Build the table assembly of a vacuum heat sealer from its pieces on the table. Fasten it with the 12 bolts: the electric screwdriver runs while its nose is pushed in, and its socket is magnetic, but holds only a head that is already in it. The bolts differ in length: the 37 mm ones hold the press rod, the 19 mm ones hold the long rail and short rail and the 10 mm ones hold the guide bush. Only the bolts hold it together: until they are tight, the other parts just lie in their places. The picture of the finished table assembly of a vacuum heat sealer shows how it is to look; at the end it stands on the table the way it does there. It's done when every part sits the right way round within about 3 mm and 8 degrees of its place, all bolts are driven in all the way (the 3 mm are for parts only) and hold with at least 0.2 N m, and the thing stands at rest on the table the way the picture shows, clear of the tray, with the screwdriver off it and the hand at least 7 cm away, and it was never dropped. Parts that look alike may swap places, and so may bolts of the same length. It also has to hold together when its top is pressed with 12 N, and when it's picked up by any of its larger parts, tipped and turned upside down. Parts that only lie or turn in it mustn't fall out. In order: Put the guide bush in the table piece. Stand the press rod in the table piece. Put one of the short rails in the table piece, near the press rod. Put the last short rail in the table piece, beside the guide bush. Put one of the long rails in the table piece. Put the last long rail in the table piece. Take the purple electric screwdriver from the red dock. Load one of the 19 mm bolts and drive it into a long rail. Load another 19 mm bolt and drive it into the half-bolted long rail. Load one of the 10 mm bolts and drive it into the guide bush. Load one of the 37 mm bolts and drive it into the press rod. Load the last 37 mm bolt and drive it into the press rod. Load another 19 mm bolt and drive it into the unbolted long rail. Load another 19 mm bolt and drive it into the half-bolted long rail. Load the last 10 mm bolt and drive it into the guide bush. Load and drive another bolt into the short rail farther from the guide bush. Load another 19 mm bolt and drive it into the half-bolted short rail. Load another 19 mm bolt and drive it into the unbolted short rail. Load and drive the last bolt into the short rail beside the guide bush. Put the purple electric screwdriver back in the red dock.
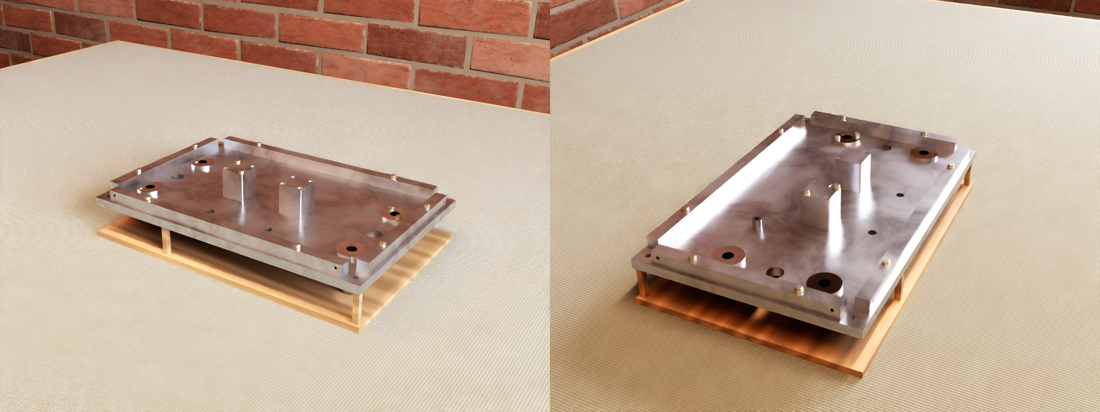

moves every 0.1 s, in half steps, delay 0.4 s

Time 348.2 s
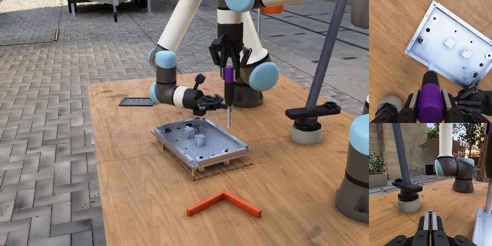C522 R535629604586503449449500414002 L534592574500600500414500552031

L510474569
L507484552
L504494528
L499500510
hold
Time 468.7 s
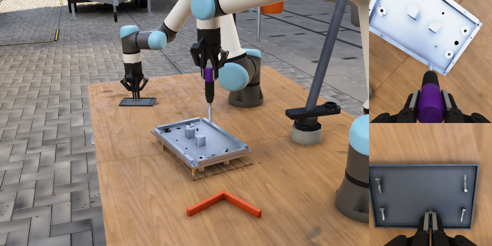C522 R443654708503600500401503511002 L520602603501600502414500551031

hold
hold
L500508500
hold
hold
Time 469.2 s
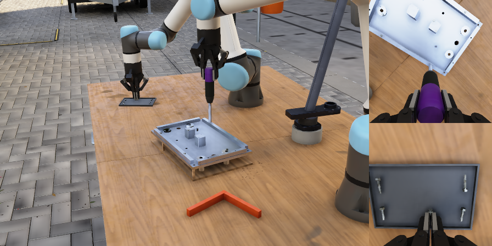C522 R443654708503600500401503511002 L520602603501600502414500551031

L502508500
hold
L500508500
hold
hold
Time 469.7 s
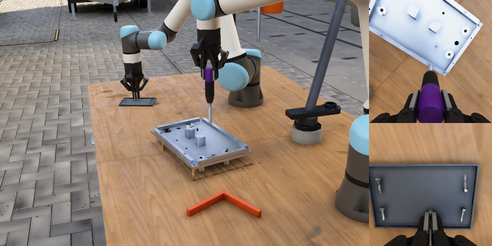C522 R443654708503600500401503511002 L520602603501600502414500550031

hold
hold
hold
L500510500
hold
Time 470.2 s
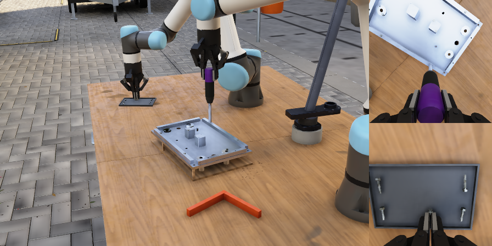C522 R443654708503600500401503511002 L520602603501600502414500551031

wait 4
L500510498
hold
hold
L502510500
hold
hold
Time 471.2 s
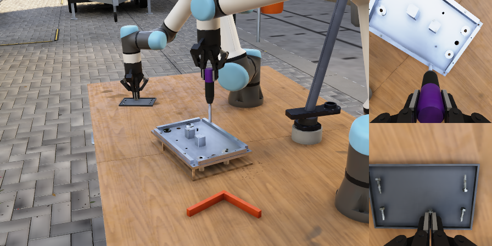C522 R443654708503600500401503511002 L520602603501600502414500551031

hold
hold
hold
hold
hold
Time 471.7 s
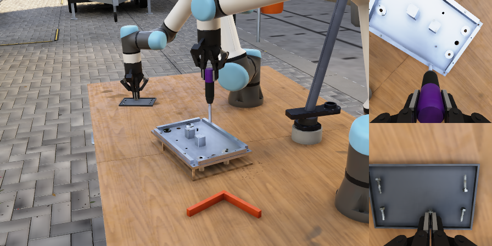C522 R443654708503600500401503511002 L520602603501600502414499551031

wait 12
R500498500
R502490500 L500506500
R507480493498498498500 L500502500
R514472484495494495500 L502496498
R530472468492488487500 L507486491
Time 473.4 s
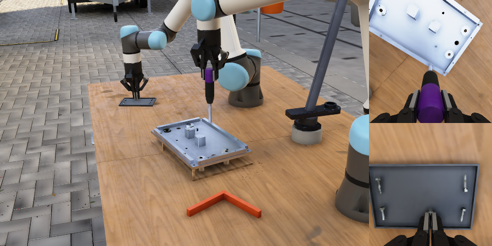C522 R443654708503600500401503511002 L520602603501600502414499551031

R547474449487484482500 L515476480
R561476433483480478500 L527460462
R570482424480478474500 L533456449
R572486421478476475500 L542454438
R568488424476478475500 L547454435
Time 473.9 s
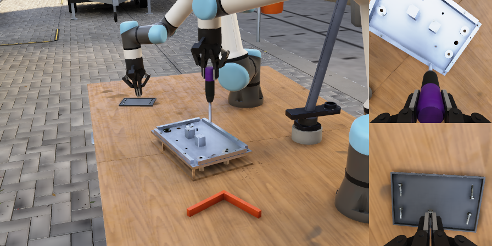C522 R448648703509600496401509504002 L521600602500600503414498551031

R568486422474478475500 L551452430
R568486422472478476500 L549454431
R572486419473478478500 L549452429
R572488419471478478500 L550450424
R570488422469480478500 L545454431
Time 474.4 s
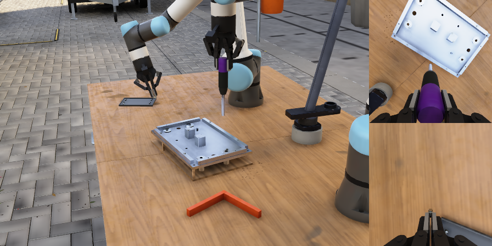C522 R466644682532593482406528480002 L531589586500600503414499551031

R566488426469482478500 L537462444
R568488424469482480500 L529472460
R570486420467484480500 L518480473
R571486417465484481500 L508488487
R571486417465486481500
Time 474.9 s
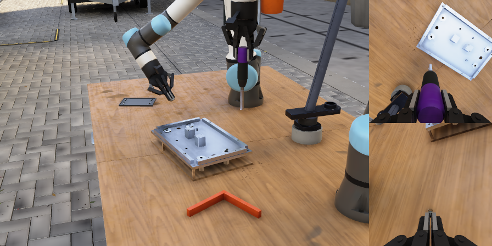C522 R485640661554578468419537453002 L544577567500600503414499551031

R570486422465488481500
R566486426465488483500 L500500500
R568486424463490483500
R572486421461492483500
R572486421461494483500
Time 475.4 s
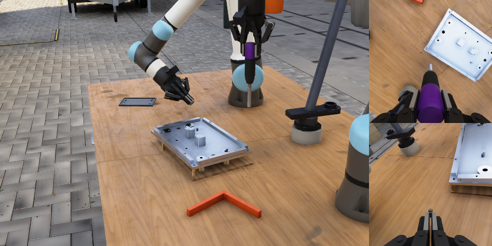C522 R502637641570559459433533433002 L548573562501600502414499551031

R570484420461494483500
R562484427464496485500
R554488438468498488500
R542492456477500491500
R528494472485500494500
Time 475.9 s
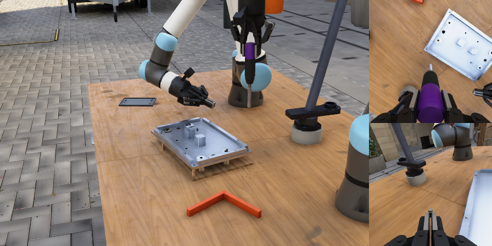C522 R523632618582529451446515417002 L548573562501600502414500551031

R516496484491500495500
hold
hold
hold
hold
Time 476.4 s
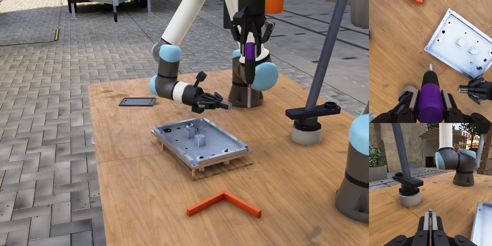C522 R535630605585511449449500414002 L548573562501600502414500551031

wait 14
L497498508
L495500521
L491504538
L485506555
L482508573
L479510584
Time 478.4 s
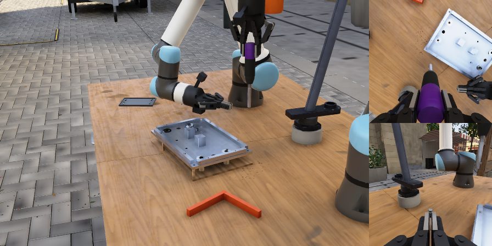C522 R535630604585510449449500414002 L547573563501600502414499551031

L480512586
L479512584
L481512579
L482514575
L484514561
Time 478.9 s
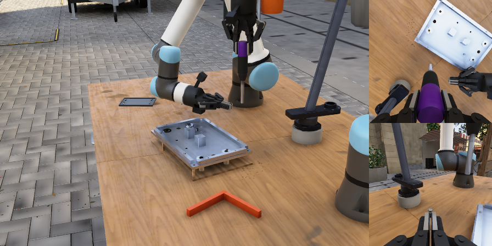C522 R535630604585510449449500414002 L543575579501600501414500551031

L488514546
R500500498 L493510525
L497506508
R500500500 L500502502
hold
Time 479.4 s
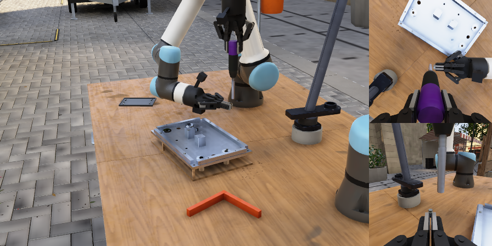C522 R535630604585510449449500414002 L539579600501600501414500551031

hold
hold
hold
hold
hold
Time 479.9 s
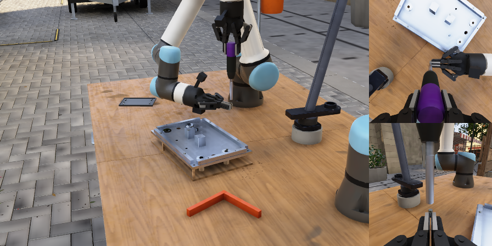C522 R535630604585510449449500414002 L538581604501600502414499551031

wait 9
L500500500
L500504500
L500506500
L500506500
L500506500
L500506500
L500506500
L500506500
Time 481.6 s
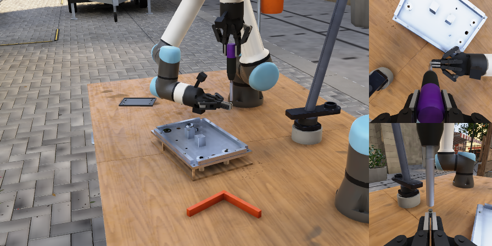C522 R535630604585510449449500414002 L538582603501600502414500551031

L500506500
L500506500
L500506500500520500500
L500504500500550500500
L500504500500568500500
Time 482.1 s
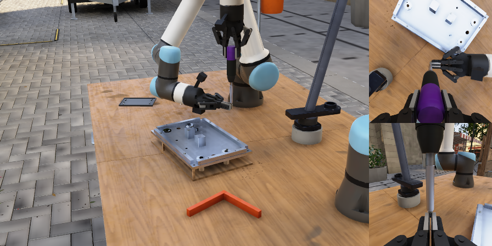C522 R535630604585510449449500414002 L538584603501600502414499551031

L502504498500574500500
L500504498502576500500
L500502498500574500500
L500502500500574500500
L500504500500570500500
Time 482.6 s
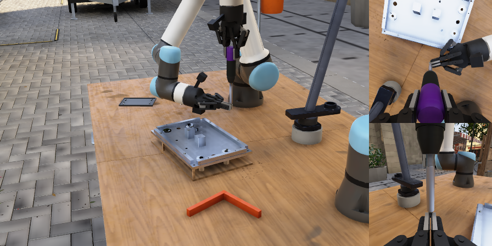C522 R535630604585511449449500414002 L538585603501600502433500575031

L500504500500534500500
L500502500500480500500
L500502502500460500500
hold
hold
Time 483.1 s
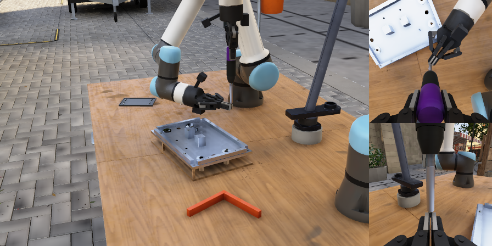C522 R535630604585511449449500414002 L538585603502600500496500600031

hold
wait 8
L500502500502486500500
L502504500502464500500
L502502500500448500500
L502500502500438500500
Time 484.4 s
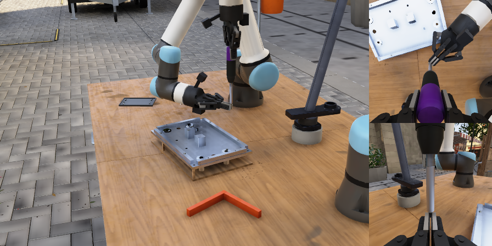C522 R535630604585511449449500414002 L538585603502600501481500598031

L498500502500436500500
L496500503500436500500
L496500501502436500500
L496500499502436502500
L498500498500440502500
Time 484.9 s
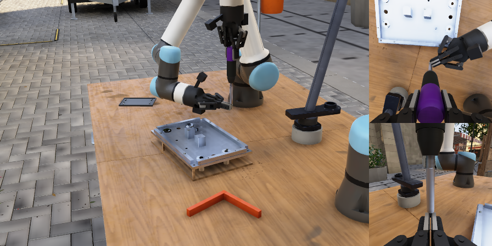C522 R535630604585510449449500414002 L538585603501600501448499586031

L499500496500442502500
L502500498500468502500
L502500500500508500500
L502500502498534500500
L500500502500540500500
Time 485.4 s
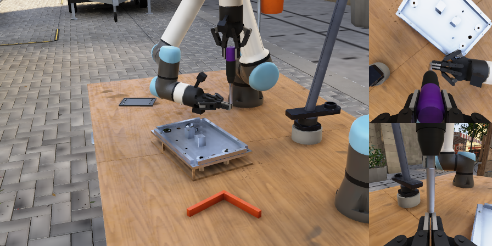C522 R535630604585510449449500414002 L537585603501600502407500537031

L500500500500530500500
hold
L500500500
hold
hold
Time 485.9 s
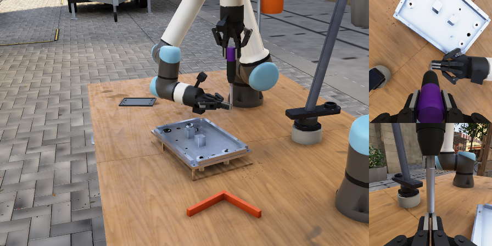C522 R535630604585510449449500414002 L538585603501600502413499549031

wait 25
R500500500498500500514
R500500500498500500506
hold
hold
L500496500
hold
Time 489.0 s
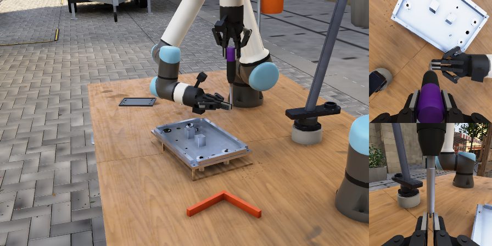C522 R535630604585510449449499414007 L538585603501600502414499551031

hold
hold
hold
R494498503
R487498508 L500496500
R476500517504500501500 L500494500
